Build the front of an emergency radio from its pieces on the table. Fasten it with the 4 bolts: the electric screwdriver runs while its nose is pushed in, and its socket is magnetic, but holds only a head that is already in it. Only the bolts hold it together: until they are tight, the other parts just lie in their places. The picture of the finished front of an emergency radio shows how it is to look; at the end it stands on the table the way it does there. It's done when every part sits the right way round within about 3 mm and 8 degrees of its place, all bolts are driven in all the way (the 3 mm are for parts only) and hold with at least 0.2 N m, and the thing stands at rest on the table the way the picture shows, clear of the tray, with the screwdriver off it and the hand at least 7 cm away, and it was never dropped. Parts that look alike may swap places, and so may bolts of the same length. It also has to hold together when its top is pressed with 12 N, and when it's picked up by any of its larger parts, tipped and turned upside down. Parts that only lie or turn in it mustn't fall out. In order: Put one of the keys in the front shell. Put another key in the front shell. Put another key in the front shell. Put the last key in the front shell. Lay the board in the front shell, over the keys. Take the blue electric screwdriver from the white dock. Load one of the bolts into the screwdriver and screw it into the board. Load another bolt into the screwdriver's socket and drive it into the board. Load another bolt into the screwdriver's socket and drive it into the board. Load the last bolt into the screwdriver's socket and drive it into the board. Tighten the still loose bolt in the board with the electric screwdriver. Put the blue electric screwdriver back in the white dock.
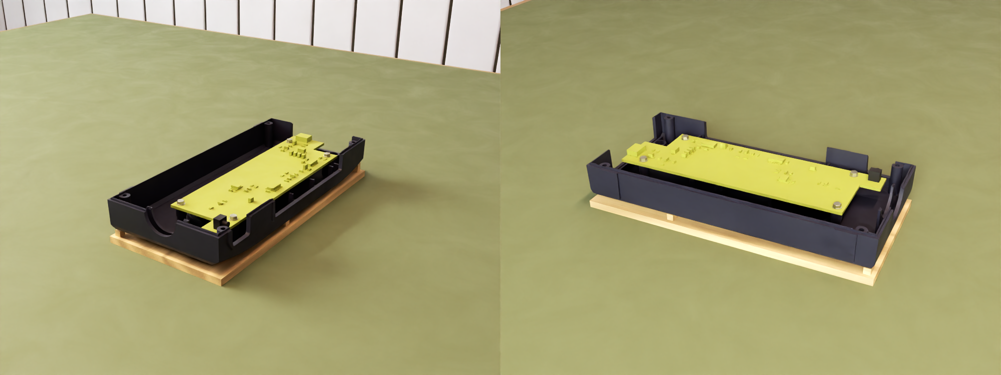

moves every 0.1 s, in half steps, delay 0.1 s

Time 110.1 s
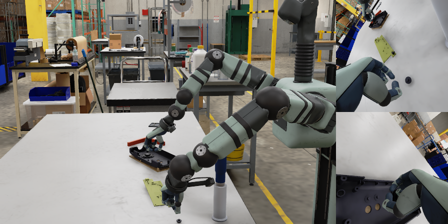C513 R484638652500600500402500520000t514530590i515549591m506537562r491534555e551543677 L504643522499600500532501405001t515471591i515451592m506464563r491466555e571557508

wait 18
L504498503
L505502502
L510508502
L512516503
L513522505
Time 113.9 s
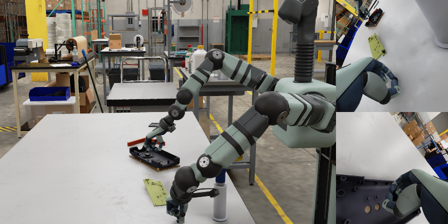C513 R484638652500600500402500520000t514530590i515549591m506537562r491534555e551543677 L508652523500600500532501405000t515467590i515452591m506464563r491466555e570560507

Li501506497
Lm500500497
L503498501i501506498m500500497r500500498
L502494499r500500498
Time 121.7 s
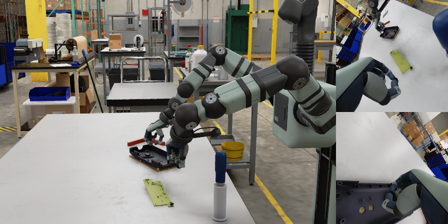C513 R484631652500600500402500520000t514530590i515549591m506537562r491534555e554538677 L508608523500600500533500405000t514468590i516453591m506462553r491464547e583537509

Lt501494497
hold
hold
B500498500
B500492500
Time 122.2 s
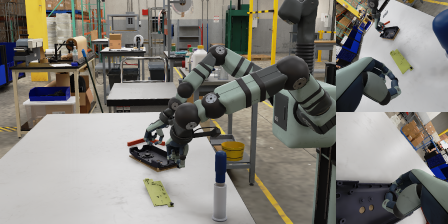C513 R484631652500600500402500520000t514530590i515549591m506537562r491534555e554538677 L508608523500600500532500405000t514468590i516453591m506462553r491464547e583537509

B499482500
L502496508 B499471500
B499462500
L502494508498502501500 B498454500
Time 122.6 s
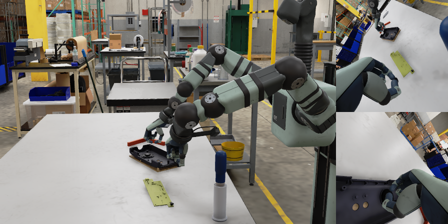C513 R484631659500600501402500520000t514530590i515549591m506537562r491534555e553538685 L508608529500600501533501405000t514468590i516453591m506462553r491464547e583537516

B498446500
B498440500
R503498501 B498436500
B497434500
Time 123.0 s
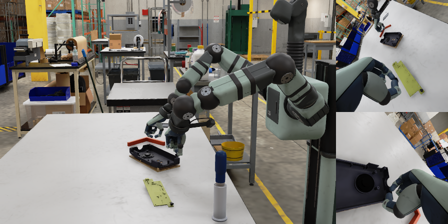C513 R483631682500600500402500520000t514530590i515549591m506537562r491534555e553538707 L507608552499600500532500405000t514468590i516453591m506462553r491464547e582537539

B497432500
B497432500
B498434499
B498437499
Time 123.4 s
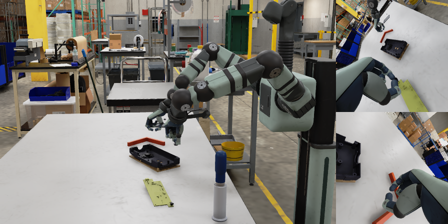C513 R482631711500600500402500520000t514530590i515549591m506537562r491534555e552538736 L506607581499600500532500405000t514468590i516453591m506462553r491464547e581537568

B498442500
B498449500
B498456500
B499464500
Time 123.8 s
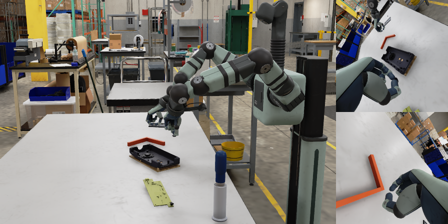C513 R481631737500600500402500520000t514530590i515549591m506537562r491534555e551538761 L505607607499600500532500405000t514468590i516453591m506462553r491464547e580537593

B499474500
B499484500
hold
hold
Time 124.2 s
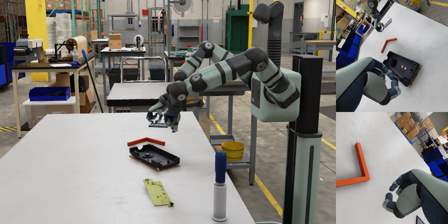C513 R481631749500600500402500520000t514530590i515549591m506537562r491534555e551538773 L505607620500600500532500405000t514468590i516453591m506462553r491464547e579537605

hold
hold
hold
hold
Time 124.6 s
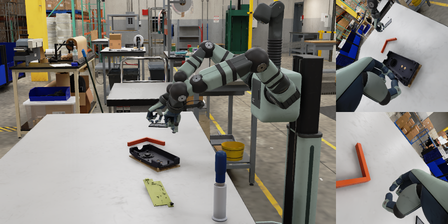C513 R481631748500600500402500520000t514530590i515549591m506537562r491534555e551538773 L505608618499600500532500405000t514468590i516453591m506462553r491464547e580537605

hold
hold
hold
hold
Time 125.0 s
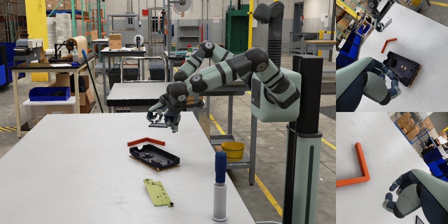C513 R481631749500600500402500520000t514530590i515549591m506537562r491534555e551538774 L505608619499600500532500405000t514468590i516453591m506462553r491464547e580537605

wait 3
Li501506497
Lt501495498i501505497
L502500504t501496498
L500502509i501504498
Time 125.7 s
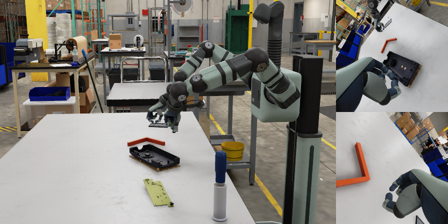C513 R481631749500600500402500520000t514530590i515549591m506537562r491534555e551538774 L505608619499600500532500405000t514468590i516453591m506462553r491464547e580537605

L496504515
L492508524t501497499m500500501
L486514531
L481522543r500500501
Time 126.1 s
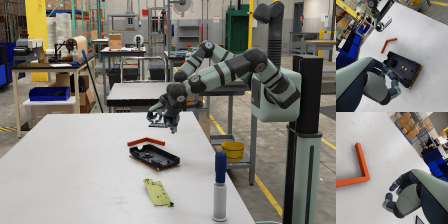C513 R481631749500600500402500520000t514530590i515549591m506537562r491534555e551538774 L504609622499600500532500405000t515468590i516453591m506462553r491464547e578537606

L476530552m500500501
L475538559
L473540564
L473542564
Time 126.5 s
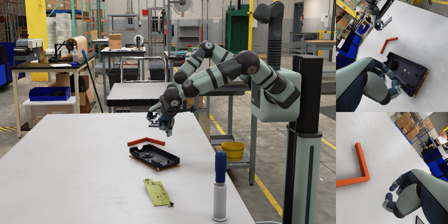C513 R481631749500600500402500520000t514530590i515549591m506537562r491534555e551538774 L498616632500600500532500405000t515468591i516454591m506462554r491464548e572540610

L475546559
L476548556i500503498
L477546553
L479548548
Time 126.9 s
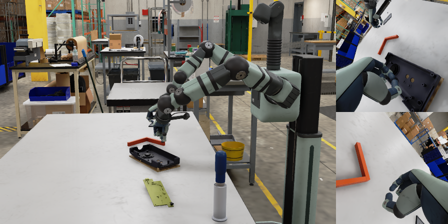C513 R481631749500600500402500520000t514530590i515549591m506537562r491534555e551538774 L493626645500600500532500405000t515468591i516454591m506462554r491464548e563546616

L480550541
L484548532
L491544522m500500501
L497536512
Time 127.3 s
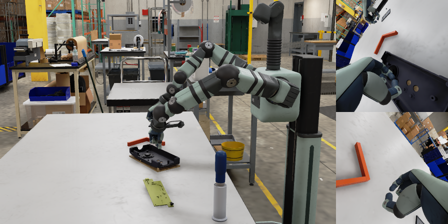C513 R481631749500600500402500520000t514530590i515549591m506537562r491534555e551538774 L488637654500600500532500405000t515468591i516453591m506462554r491464548e557554622

L500528504
L503520501
L504512500
L504506500
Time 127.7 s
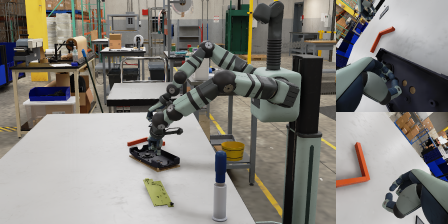C513 R481631749500600500402500520000t514530590i515549591m506537562r491534555e551538774 L487643655499600500532500405000t515468591i516453591m506462555r491464548e555559623

L504502500
hold
hold
hold
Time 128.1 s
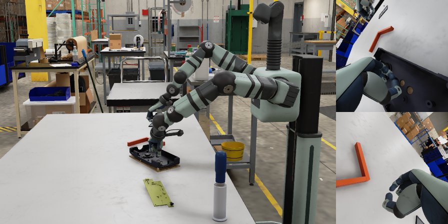C513 R481631749500600500402500520000t514530590i515549591m506537562r491534555e551538774 L487645655500600500532500405000t515468591i516453591m506462555r491464548e555560623

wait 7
Lt500496498
hold
hold
hold
hold
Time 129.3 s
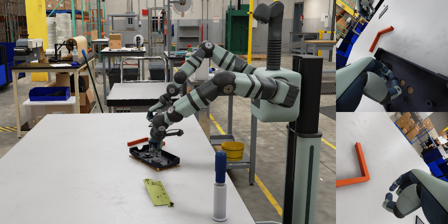C513 R481631749500600500402500520000t514530590i515549591m506537562r491534555e551538774 L487645655499600500532500405000t515468591i516453591m506462555r491464548e555559623

hold
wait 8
L503502501
L504508500
L507512501500498500500
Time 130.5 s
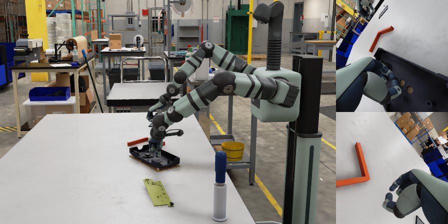C513 R481631749500600500402500520000t514530590i515549591m506537562r491534555e551538774 L487645655500600500532500405000t515468591i516453591m506462555r491464548e554560623

L507514501
L504514500
L503510501
Lt500498499i500502499
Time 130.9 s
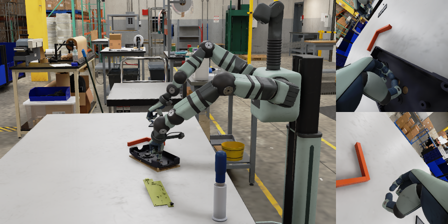C513 R481631749500600500402500520000t514530590i515549591m506537562r491534555e551538774 L488648655500600500533500405000t515468591i516453591m506462555r491464548e554561623

L501500502t500499500i500501500
Lt500501500i500499500
hold
L503500501t500502500i500498500
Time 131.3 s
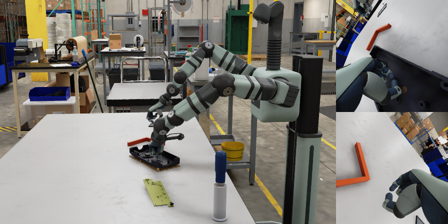C513 R481631749500600500402500520000t514530590i515549591m506537562r491534555e551538774 L488649655500600500533500405000t515468591i515453591m506462555r491464548e554562623

L501502502
L501502502
L503502501m500501503r500501503
L503502501
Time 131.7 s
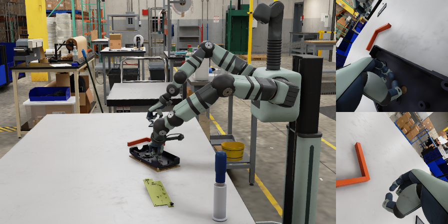C513 R481631749500600500402500520000t514530590i515549591m506537562r491534555e551538774 L488649656500600500533500405000t515470591i515451591m506462555r491464548e554562623

hold
hold
hold
Lt500501500
hold
hold
Li499499500
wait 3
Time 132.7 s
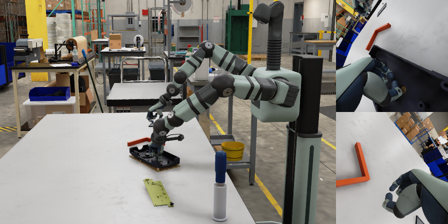C513 R481631749500600500402500520000t514530590i515549591m506537562r491534555e551538774 L488650656500600500533500405001t515470590i515451591m506463558r491465551e554563623

Lt500500501
hold
hold
hold
hold
Li500501500
hold
hold
hold
hold
hold
hold
hold
Lt500501501
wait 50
Lt501502501
hold
hold
Lt500501501
hold
hold
hold
hold
R503498505
R505498515 L502498499
R506496530 L503496501
R508494552 L503496501
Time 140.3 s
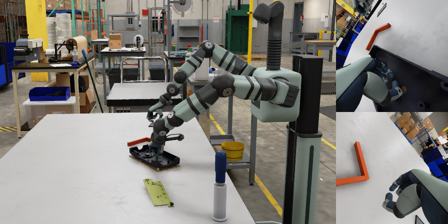C513 R482631750500600500402500520000t514530590i515549591m506537562r491534555e551538775 L488650656500600500532500405001t515471591i515451591m506463558r491465551e554563623

R509494573 L503492501
R511496590 L503486501
R511498599 L503482501t500499499m500500501r500501501
R511500599 L504480500m500500502r500501503
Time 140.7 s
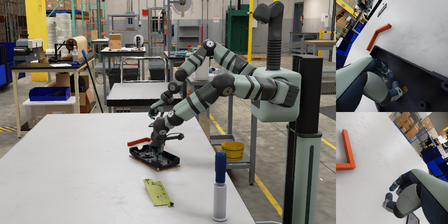C513 R483630764500600500402500520000t514530590i515549591m506537562r491534555e556537785 L488648656500600500533500405001t515471591i515451591m506463558r491465551e554561623

R513502596 L504480500i500499500r500501503
R515502595 L502478499m500500502r500500503
R516506597 L500478500m500500502r500500502
R514508598e529524555 L502478499
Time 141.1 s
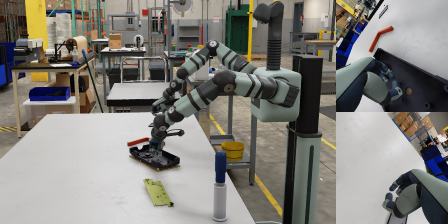C513 R486631786500600500402500520000t514530590i515549591m506537562r491534555e563538798 L488644656499600500533500405001t515470591i515451591m506464560r491466554e555558623

R513508596 L502480499m500500502
R513510596 L502482499
R513512594 L503488501
R513512594 L502490499
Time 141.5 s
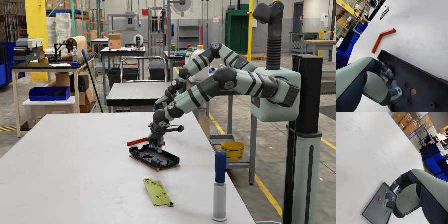C513 R488633806500600500402500520000t514530590i515549591m506537562r491534555e570543809 L488640656500600500533500405001t515470590i515450591m506464562r491466555e556556622

R511512595 L502492499
R512514597
R512516599
R510520598 L504498498
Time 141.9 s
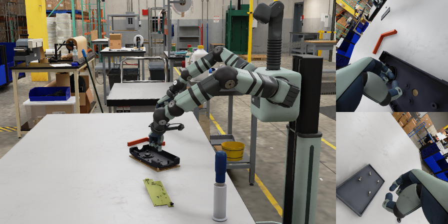C513 R490636827500600500402500520000t514530590i515549591m506537562r491534555e574548816 L488639656500600500533500405001t515470590i515450591m506464562r491466555e556555622

R508522594
R509520582
R512516565
R510510544
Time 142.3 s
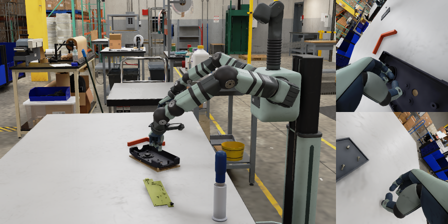C513 R492641848500600500402500520000t514530590i515549591m506537562r491534555e573557819 L488639656500600500533500405001t515470590i515450591m506464562r491466555e556555622

R508506525
hold
R503498501
hold
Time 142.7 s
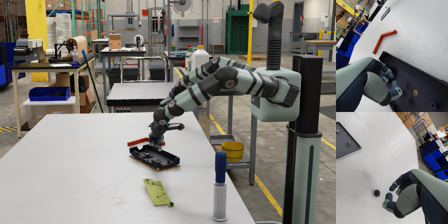C513 R493643855500600500402500520000t514530590i515549591m506537562r491534555e573561820 L488639656500600500533500405001t515470590i515450591m506464562r491466555e556555622

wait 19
R503500496
R502504495
R502512490
R501520488
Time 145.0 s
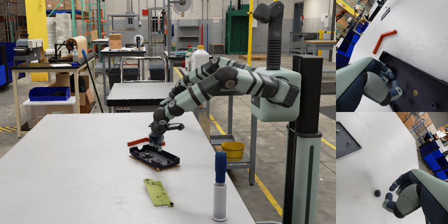C513 R493644854500600500402500520000t514530590i515549591m506537562r491534555e573562820 L488639656500600500533500405001t515470590i515450591m506464562r491466555e556555622

R502522490
R503522492
R504518494
R503512496
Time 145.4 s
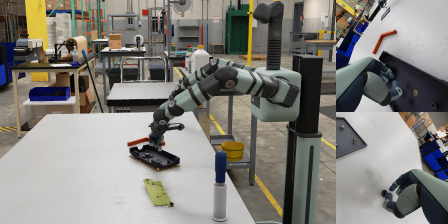C513 R493649852500600500402500520000t514530590i515549591m506537562r491534555e571564819 L488639656500600500533500405001t515470590i515450591m506464562r491466555e556555622

R501506497
R503502496
R503500496
hold
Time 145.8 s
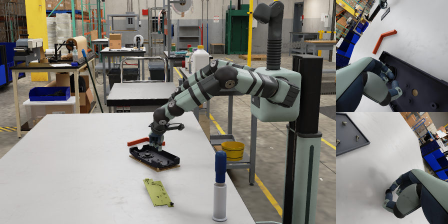C513 R493651852500600500402500520000t514530590i515549591m506537562r491534555e571565819 L488639656500600500533500405001t515470590i515450591m506464562r491466555e556555622

Rt500502500i500499501
Rt500505500i500496501
hold
Rt501499500i501495500
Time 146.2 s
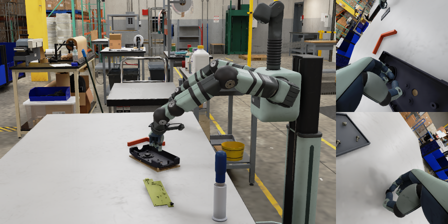C513 R493651852500600500402500520000t514532591i515547592m506537562r491534555e571566819 L488639656500600500533500405001t515470590i515450591m506464562r491466555e556555622

Rt501501499i500499499
Rt501504497i501497497m500500498r500500499
Rm500500497r500500497
Rt501506497i501496498
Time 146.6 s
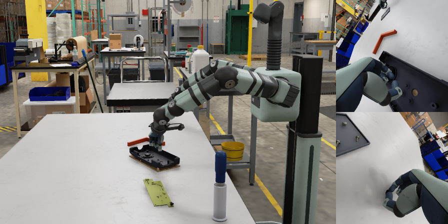C513 R493651852500600500402500520000t515532590i516547591m506537562r491534555e571566819 L488639656500600500533500405001t515470590i515450591m506464562r491466555e556555622

R504498498i501495498m500500497
R504496498t501506497i501494497m500500497r500500498
R504492498r500500498
R502484499m500500497r500500498
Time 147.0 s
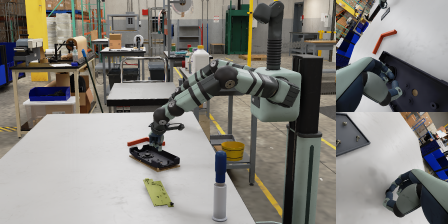C513 R493651852500600500402500520000t515532590i516547591m506537558r491534552e571565819 L488639656500600500532500405001t515470590i515450591m506464562r491466555e556555622

R501478497r500500498
R501474497m500500498r500501498
R502472499m500500498r500501498
R502478499m500500498r500501498
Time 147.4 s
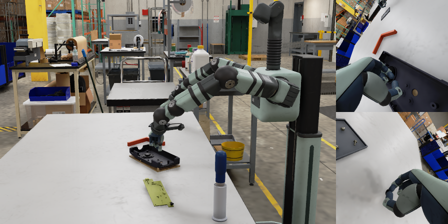C513 R493647852500600500402500520000t515532590i516547591m506537555r491535549e572563820 L488639656500600500533500405001t515470590i515450591m506464562r491466555e556555622

R504486498r500501498
Rm500501498
hold
hold
R501496497
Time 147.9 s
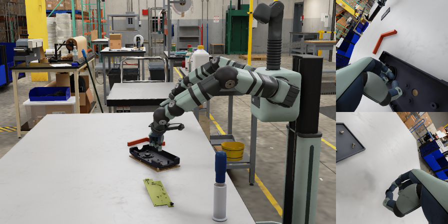C513 R493645852500600500402500520000t515533590i516547591m506538552r491536547e572561820 L488639656500600500533500405001t515470590i515450591m506464562r491466555e556555622

hold
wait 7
Rt500505498
hold
Ri501493496
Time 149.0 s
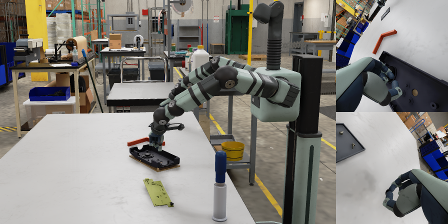C513 R493645852500600500402500520000t515533590i516547591m506538552r491536547e572561819 L488639656500600500533500405001t515470590i515450591m506464562r491466555e556555622

hold
hold
hold
hold
hold
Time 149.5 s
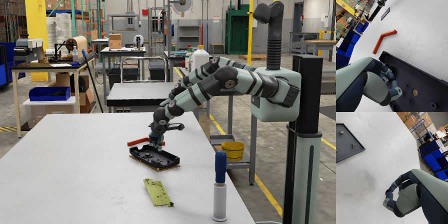C513 R493645852500600500402500520000t514532590i516546591m506538552r491536547e572561819 L488639656500600500533500405001t515470590i515450591m506464562r491466555e556555622

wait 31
Rt501505498
R504496498 L502496499
R504488498 L502486499
R504480498 L502472499
R504470498 L503452496
